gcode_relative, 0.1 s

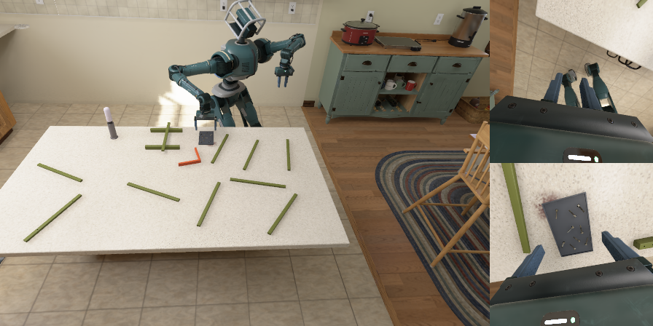R 232 -540 78, 1 0 -100, -69 -72 0, 110. L 429 -30 282, 0 0 -100, -58 -82 0, 34. Base. Camera 1463 -1618 1150, -49 59 -64, 74 67 5

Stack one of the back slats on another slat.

T1 G91 G1 X0.0 Y0.1 Z1.6
